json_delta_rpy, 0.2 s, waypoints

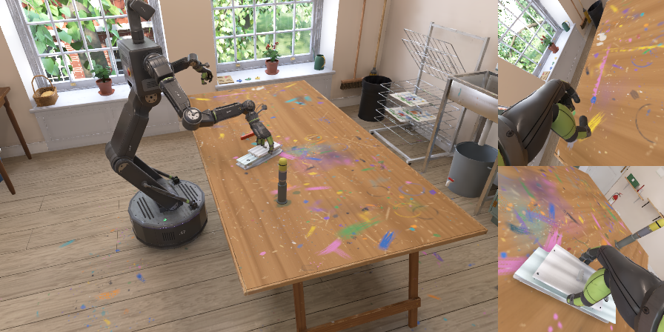R 420 -586 60, 0 0 -100, 20 -98 0, 74, tips 15 2 125, 24 92 125, 6 92 125, -10 44 56, -22 41 51. L 500 279 123, 0 0 -100, -89 -46 -1, 17, tips 17 -24 106, 17 -69 107, 7 -44 74, -10 -40 66, -21 -39 60. Base. Camera -422 -1928 980, 41 73 -55, 86 -50 -3

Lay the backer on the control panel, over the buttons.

{"right": {"position": {"x": 0.0, "y": -0.1, "z": 0.4}, "grip": 0.62, "thumb": {"thumb_x": 1.2, "thumb_y": 31.9, "thumb_z": -3.0}, "index": {"index_x": -0.9, "index_y": -16.5, "index_z": 0.2}, "middle": {"middle_x": 0.4, "middle_y": -13.9, "middle_z": -1.3}, "ring": {"ring_x": -0.1, "ring_y": 0.2, "ring_z": -0.2}, "little": {"little_x": 0.4, "little_y": 0.0, "little_z": 0.0}}, "left": {"rotation": {"roll": -0.1, "pitch": 0.0, "yaw": 0.0}, "thumb": {"thumb_x": -0.3, "thumb_y": 0.4, "thumb_z": 0.1}, "index": {"index_x": -0.2, "index_y": 0.0, "index_z": -0.1}, "middle": {"middle_x": 0.0, "middle_y": -0.1, "middle_z": -0.7}, "ring": {"ring_x": 0.0, "ring_y": 0.1, "ring_z": 0.1}, "little": {"little_x": -0.2, "little_y": 0.1, "little_z": -0.5}}, "base": {"forward": 0.0, "left": -0.3, "turn_left": 0.0}}
